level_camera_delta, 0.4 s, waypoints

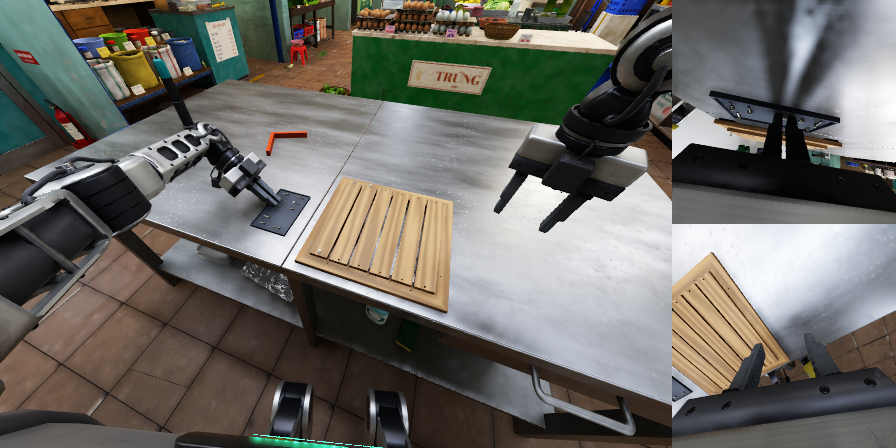R 295 258 251, 0 100 0, 77 0 -63, 54. L -164 409 446, 69 68 -27, 36 0 93, 7. Base. Head 4 48. Camera 1188, 0 75 66, 100 0 0

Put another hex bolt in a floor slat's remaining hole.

R500500500 L500499500500500500497 B500500500 E499500
